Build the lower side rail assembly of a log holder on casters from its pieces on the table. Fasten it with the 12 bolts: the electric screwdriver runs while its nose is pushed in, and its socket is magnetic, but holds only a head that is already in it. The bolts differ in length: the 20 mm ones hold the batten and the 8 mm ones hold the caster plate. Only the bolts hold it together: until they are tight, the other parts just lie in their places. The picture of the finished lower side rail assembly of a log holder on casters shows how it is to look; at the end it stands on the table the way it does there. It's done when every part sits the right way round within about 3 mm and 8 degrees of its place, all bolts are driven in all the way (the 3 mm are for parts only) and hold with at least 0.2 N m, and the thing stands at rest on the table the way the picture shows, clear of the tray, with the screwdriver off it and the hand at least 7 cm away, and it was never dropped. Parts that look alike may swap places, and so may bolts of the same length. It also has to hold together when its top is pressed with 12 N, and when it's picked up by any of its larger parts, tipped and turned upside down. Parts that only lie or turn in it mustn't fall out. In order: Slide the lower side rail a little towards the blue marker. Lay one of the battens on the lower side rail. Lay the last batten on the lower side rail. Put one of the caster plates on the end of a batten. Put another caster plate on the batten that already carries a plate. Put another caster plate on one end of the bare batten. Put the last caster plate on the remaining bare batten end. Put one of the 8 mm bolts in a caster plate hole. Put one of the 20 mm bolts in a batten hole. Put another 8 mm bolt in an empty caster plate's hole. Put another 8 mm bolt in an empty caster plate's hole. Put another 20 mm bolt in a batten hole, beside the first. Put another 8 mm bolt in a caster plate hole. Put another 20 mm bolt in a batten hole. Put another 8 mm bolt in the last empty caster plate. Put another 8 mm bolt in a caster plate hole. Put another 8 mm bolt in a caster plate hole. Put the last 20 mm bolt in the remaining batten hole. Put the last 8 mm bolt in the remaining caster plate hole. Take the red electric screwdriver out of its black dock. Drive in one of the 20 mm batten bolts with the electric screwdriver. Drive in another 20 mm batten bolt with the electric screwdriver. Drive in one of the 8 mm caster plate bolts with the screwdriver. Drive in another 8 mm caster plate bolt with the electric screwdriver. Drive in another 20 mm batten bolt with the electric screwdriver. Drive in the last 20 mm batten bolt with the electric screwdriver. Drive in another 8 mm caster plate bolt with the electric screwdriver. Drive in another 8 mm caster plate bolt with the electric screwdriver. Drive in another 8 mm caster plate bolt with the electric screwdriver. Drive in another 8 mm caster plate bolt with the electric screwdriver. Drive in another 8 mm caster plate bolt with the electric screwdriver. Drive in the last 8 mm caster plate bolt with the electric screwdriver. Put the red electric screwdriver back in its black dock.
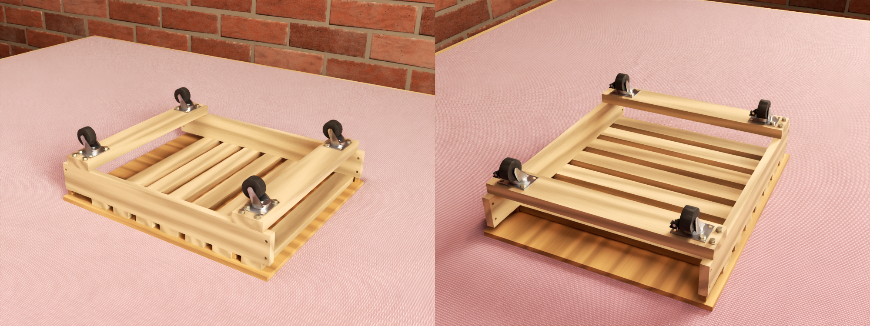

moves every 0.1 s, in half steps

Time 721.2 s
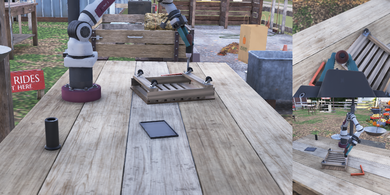C516 R557568713546582466441500419029

hold
R500508500
hold
hold
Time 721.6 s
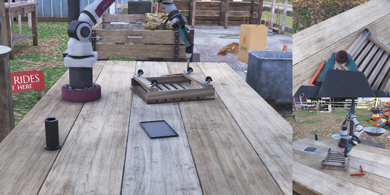C516 R557569713547582466441500419029

R501508498
hold
R500508500500500500500
R500508500
